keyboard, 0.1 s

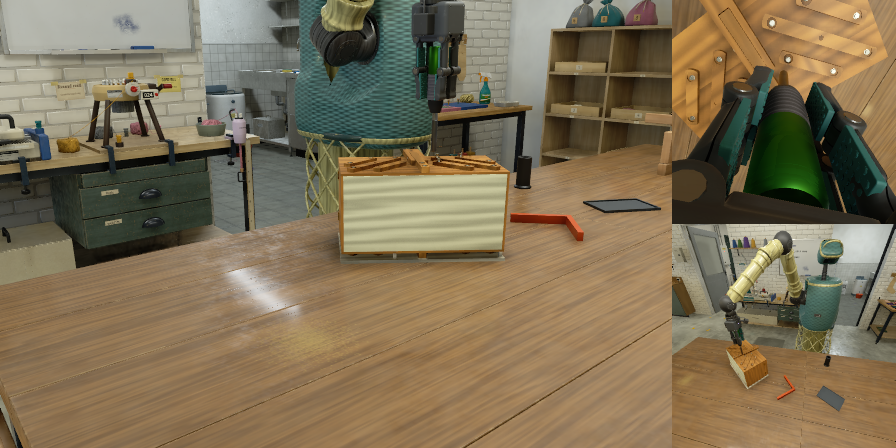R 182 73 1102, 2 100 3, 68 1 -73, 29. Base. Camera 387, 0 29 96, 100 1 0

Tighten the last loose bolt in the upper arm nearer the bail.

> d2 w2 x28
